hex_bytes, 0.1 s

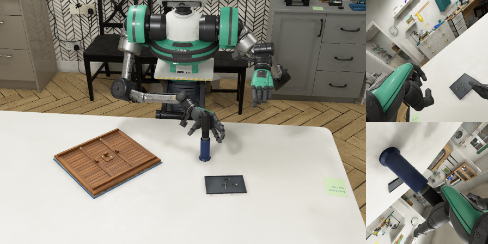R 82 880 1296, -10 5 -99, 98 20 -9, 96, tips 15 -12 123, 21 105 125, 4 106 126, -13 106 122, -27 101 104. L 254 744 1278, -5 96 -27, 18 28 94, 12, tips 17 -28 107, 18 -66 108, 6 -44 74, -10 -40 66, -21 -39 60. Base. Camera 1027, 0 53 85, 100 0 0

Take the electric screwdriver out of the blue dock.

800800800800800800000800800800800800800800800800800800800800800800800800800800800800DFD800800800800800800800800800800800800800800800800800800
